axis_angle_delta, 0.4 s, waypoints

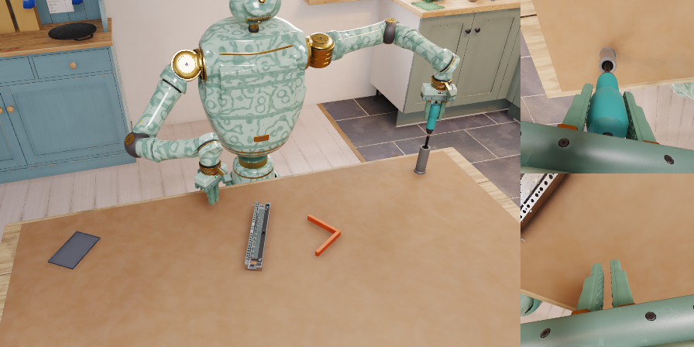R 380 -227 117, 1 0 -100, 64 -77 0, 11. L 287 619 252, 0 1 -100, -35 -94 0, 37. Base. Camera 1580 -364 1108, -78 19 -60, 25 97 -1

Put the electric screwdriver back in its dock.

right position: 0.0 0.0 0.0
left position: 0.2 -0.2 -4.4; rotation: -0.40 -0.91 0.06 0.7; gripper: 2.7
base: 0.0 0.0 0.0
